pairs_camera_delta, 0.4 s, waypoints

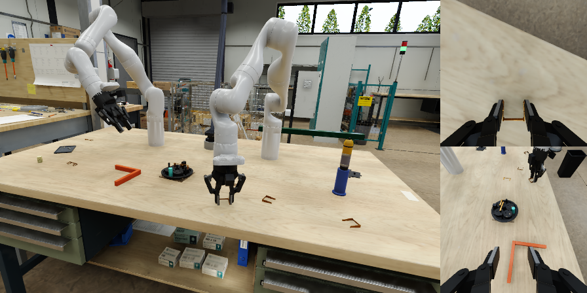R -388 -82 957, 57 82 8, -26 27 -93, 46. L 14 166 778, -2 96 29, -99 2 -13, 34. Camera 410, 3 -96 -29

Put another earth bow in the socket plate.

R: position x=+0 y=+0 z=+0 | L: position x=-8 y=-57 z=-14 rotation rx=+0.2 ry=+0.3 rz=+0.6 grip=-10
